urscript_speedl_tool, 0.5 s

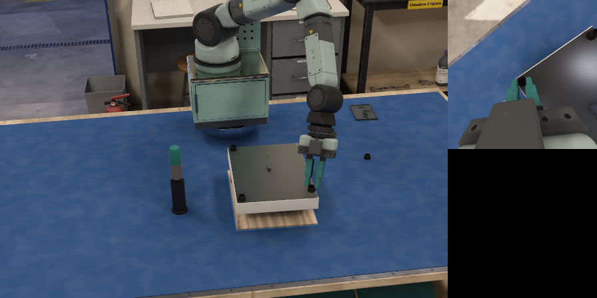R 212 899 1294, -16 88 -44, -94 1 35, 17. Camera 1024, -1 52 85, 100 3 0

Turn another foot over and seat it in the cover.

speedl(in_tool([-0.019, 0.001, 0.023, 0.00, 0.10, 0.00]), a=5)
rq_move(220)
